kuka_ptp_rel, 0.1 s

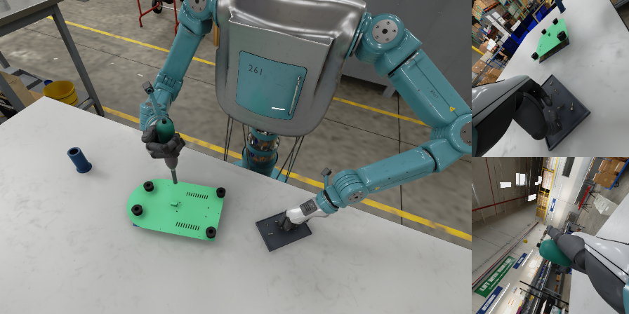R joints 21 23 -21 111 110 -21 35, 500 -62 1125, 0 90 43, 100 2 -4, 0, tips 64 96 78, 22 43 88, 5 36 74. L joints 53 62 -86 111 48 -30 11, 399 209 773, 1 1 -100, -64 77 0, 5, tips 18 -30 106, 19 -58 107, 7 -44 73. Torso joints 312. Base. Camera 790 129 1490, -61 -19 -77, -38 92 7

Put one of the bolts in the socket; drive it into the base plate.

R: PTP_REL {A1 2.55, A2 -1.19, A3 -2.87, A4 -1.19, A5 -1.58, A6 0.85, A7 1.62}
L: PTP_REL {A1 -0.01, A2 -0.01, A3 0.02, A4 0.02, A5 -0.05, A6 -0.04, A7 0.05}
L: GRIP(0.2)
L: SET_thumb({thumb_x 0.9, thumb_y -0.4, thumb_z 0.2})
L: SET_middle({middle_x 0.0, middle_y 0.0, middle_z -1.2})
